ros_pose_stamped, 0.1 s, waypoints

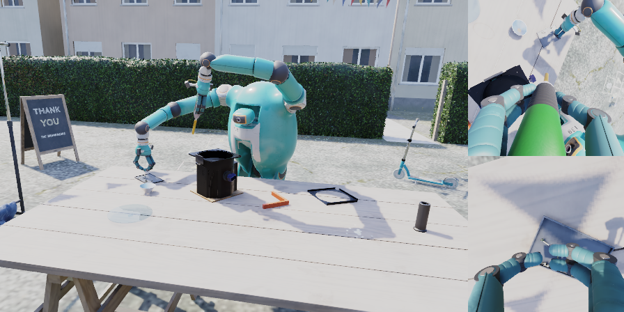R 522 -373 38, -1 0 -100, -34 94 0, 9, tips 0 -13 129, 12 12 130, -12 12 130. L 447 -33 401, -13 -38 -91, -58 -72 38, 26, tips 0 21 144, 12 -23 146, -12 -22 146. Base. Camera 1515 1065 587, -75 -61 -26, -64 77 3
right_pose: {position: {x: 0.5224, y: -0.3735, z: 0.0381}, orientation: {x: 0.171, y: -0.985, z: 0.001, w: 0.005}}
right_gripper: {position: 0.0086}
right_thumb: {thumb_x: 0.0000, thumb_y: -0.0135, thumb_z: 0.1291}
right_index: {index_x: 0.0115, index_y: 0.0123, index_z: 0.1300}
right_middle: {middle_x: -0.0115, middle_y: 0.0122, middle_z: 0.1301}
left_pose: {position: {x: 0.4471, y: -0.0325, z: 0.4010}, orientation: {x: 0.927, y: -0.312, z: 0.002, w: 0.206}}
left_gripper: {position: 0.0260}
left_thumb: {thumb_x: 0.0000, thumb_y: 0.0207, thumb_z: 0.1443}
left_index: {index_x: 0.0115, index_y: -0.0229, index_z: 0.1460}
left_middle: {middle_x: -0.0115, middle_y: -0.0220, middle_z: 0.1461}
base: {forward: 0.0000, left: 0.0000, turn_left: 0.000}

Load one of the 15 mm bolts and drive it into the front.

right_pose: {position: {x: 0.5231, y: -0.3732, z: 0.0111}, orientation: {x: 0.178, y: -0.984, z: 0.000, w: 0.002}}
right_gripper: {position: 0.0084}
right_thumb: {thumb_x: 0.0000, thumb_y: -0.0138, thumb_z: 0.1292}
right_index: {index_x: 0.0115, index_y: 0.0125, index_z: 0.1301}
right_middle: {middle_x: -0.0115, middle_y: 0.0124, middle_z: 0.1302}
left_pose: {position: {x: 0.4476, y: -0.0325, z: 0.4015}, orientation: {x: 0.928, y: -0.307, z: 0.000, w: 0.210}}
left_gripper: {position: 0.0119}
left_thumb: {thumb_x: 0.0000, thumb_y: 0.0018, thumb_z: 0.1370}
left_index: {index_x: 0.0115, index_y: -0.0054, index_z: 0.1399}
left_middle: {middle_x: -0.0115, middle_y: -0.0057, middle_z: 0.1404}
base: {forward: -0.0002, left: -0.0004, turn_left: 0.000}
